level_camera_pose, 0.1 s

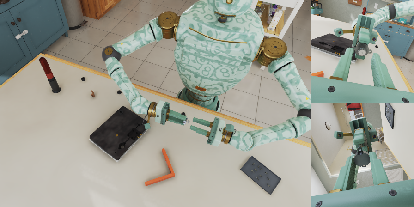R 152 761 527, 92 -1 -39, 1 100 0, 26. L 200 759 507, -92 0 38, 38 0 92, 33. Base. Camera 1671, 3 78 63, 100 -4 0
R538690382592499461501600500026 L550690377408500538538500592033 B500500500

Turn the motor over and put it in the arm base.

R538691382592505461496600502020 L560689374408507538538501592033
